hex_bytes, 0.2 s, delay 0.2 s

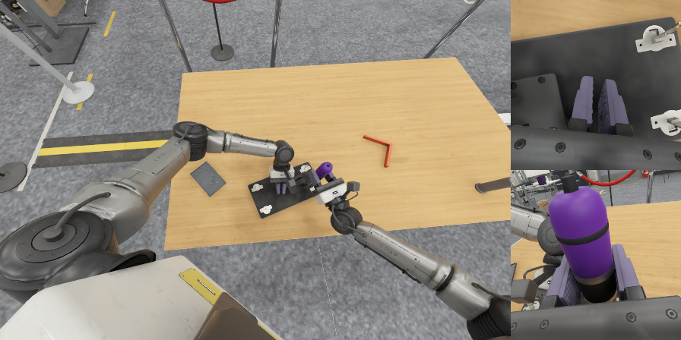R 217 549 210, -38 0 93, 93 0 38, 36. L 108 709 192, 3 77 -64, -100 1 -4, 11. Base. Head 34 68. Camera 1503, 0 93 37, 100 0 0

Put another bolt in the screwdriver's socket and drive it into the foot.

7DC7EA802800800800FEF800800800800800800E29800800800800800
